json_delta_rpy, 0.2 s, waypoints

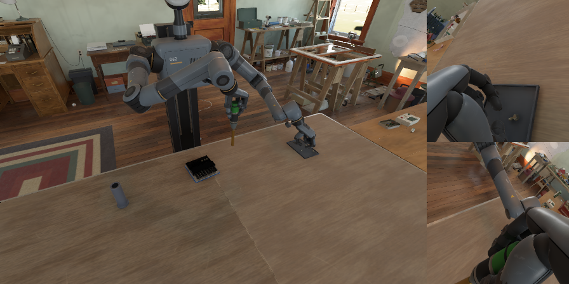R 507 81 296, 0 0 -100, -38 93 0, 26, tips 17 17 124, 25 58 125, 6 60 124, -14 43 56. L 555 481 24, 0 -1 -100, -73 -68 1, 5, tips 17 -31 107, 25 -61 109, 6 -44 75, -13 -40 67. Base. Camera 1181 -288 722, -74 30 -60, 38 92 -2

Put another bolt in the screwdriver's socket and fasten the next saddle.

{"right": {"position": {"x": -0.5, "y": -0.5, "z": 1.4}, "rotation": {"roll": 0.0, "pitch": -0.2, "yaw": -0.4}, "grip": 0.12, "thumb": {"thumb_x": 1.8, "thumb_y": 30.3, "thumb_z": -7.2}, "index": {"index_x": -1.0, "index_y": -13.1, "index_z": -5.0}, "middle": {"middle_x": 0.0, "middle_y": -15.1, "middle_z": -7.2}, "ring": {"ring_x": 0.1, "ring_y": 0.0, "ring_z": -0.1}}, "left": {"position": {"x": -0.3, "y": -0.1, "z": 0.4}, "grip": 0.04, "thumb": {"thumb_x": 0.1, "thumb_y": -0.1, "thumb_z": 0.0}, "index": {"index_x": 0.1, "index_y": 0.0, "index_z": -0.2}, "middle": {"middle_x": 0.0, "middle_y": 0.0, "middle_z": -0.5}, "ring": {"ring_x": -0.2, "ring_y": -0.5, "ring_z": -0.5}}, "base": {"forward": 0.1, "left": -0.1, "turn_left": 0.0}}
